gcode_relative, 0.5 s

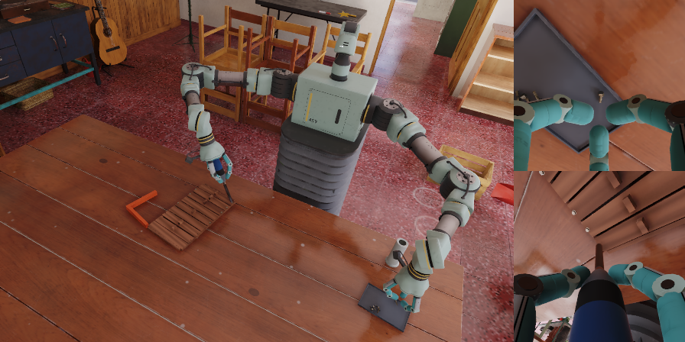R 427 -272 119, 6 45 -89, -96 -22 -18, 21, tips 0 -18 146, 17 9 146, -17 8 146. L 544 457 33, 0 0 -100, -95 32 0, 14, tips 0 15 133, 13 -7 133, -13 -8 133. Base. Camera 1290 244 997, -71 -30 -64, -45 89 8

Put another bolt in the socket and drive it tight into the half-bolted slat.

T1 G91 G1 X0.0 Y-1.2 Z5.5 A0.2 B0.0 C0.0 S6.1
T1 M100 (thumb) 0.0 0.0 0.1
T1 M100 (middle) 0.0 0.0 1.0
T2 G91 G1 X0.1 Y0.4 Z-0.4 A0.0 B0.0 C0.0 S14.2
